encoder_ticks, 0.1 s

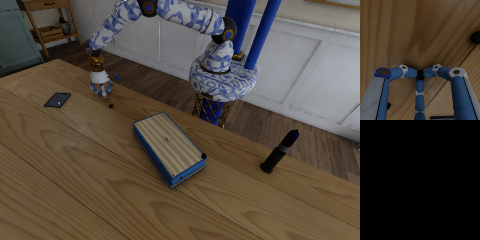R joints 49 69 -13 66 17 46 -60, 382 -483 2, 0 0 -100, 99 -10 0, 14, tips 0 -15 133, 14 8 133, -13 7 133. Torso joints 563. Base. Camera 890 211 577, -67 -30 -68, -48 87 9
2609,2832,1901,2805,2240,2577,1365,14,0,-15,133,14,8,133,-13,7,133,563,0,0,2048

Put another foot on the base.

2609,2833,1901,2804,2240,2576,1365,0,0,-12,130,8,5,129,-9,5,129,563,0,0,2048
